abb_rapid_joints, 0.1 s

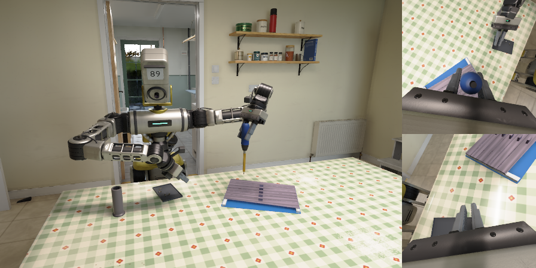R joints 83 25 -93 102 -65 55 -45, 340 75 90, -32 60 -73, 91 40 -7, 12. L joints 109 75 -80 96 -59 95 -43, 416 316 287, 15 -48 -86, -96 -29 -1, 34. Torso joints 306. Base. Camera 1322 -116 554, -93 25 -25, 26 96 0
T_ROB_R: MoveAbsJ [83.4,24.6,-92.6,102.2,-64.9,54.8,-45.4], vmax, fine, tool0;
T_ROB_R: g_MoveTo 11.6;
T_ROB_L: MoveAbsJ [108.9,74.5,-80.4,96.5,-59.2,95.0,-42.6], vmax, fine, tool0;
T_ROB_L: g_MoveTo 33.6;
Set_torso [305.6];
Set_base [0.0,0.0,0.0];

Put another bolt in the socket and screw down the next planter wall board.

T_ROB_R: MoveAbsJ [93.9,25.8,-101.6,116.0,-76.9,55.8,-23.9], vmax, fine, tool0;
T_ROB_L: MoveAbsJ [106.9,77.3,-80.3,90.6,-61.1,97.4,-49.5], vmax, fine, tool0;
T_ROB_L: g_MoveTo 0.0;
